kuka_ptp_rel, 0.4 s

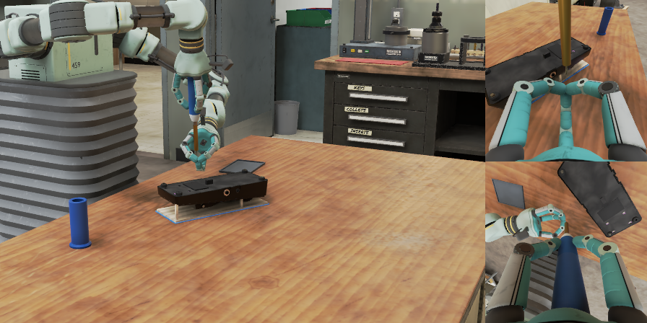R joints 102 28 -96 83 -98 100 -54, 540 -101 258, -10 23 -97, -25 -95 -20, 23, tips 0 -17 146, 18 10 146, -17 10 146. L joints 54 33 -82 99 -113 18 -79, 520 -57 91, 32 -87 -37, -75 -47 46, 0, tips 0 7 133, 7 -4 133, -7 -5 133. Torso joints 349. Base. Camera 1457 -1616 576, -44 86 -26, 89 46 0

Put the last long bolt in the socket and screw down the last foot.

R: PTP_REL {A1 1.27, A2 2.00, A3 -2.69, A4 -1.09, A5 -1.73, A6 1.30, A7 -4.05}
R: GRIP(7.6)
L: PTP_REL {A1 2.86, A2 9.51, A3 -0.03, A4 9.91, A5 -5.13, A6 9.41, A7 4.15}
L: GRIP(12.4)
L: SET_thumb({thumb_x 0.0, thumb_y 4.6, thumb_z -0.3})
L: SET_index({index_x 3.2, index_y -1.9, index_z -0.4})
L: SET_middle({middle_x -4.3, middle_y -1.2, middle_z -0.1})
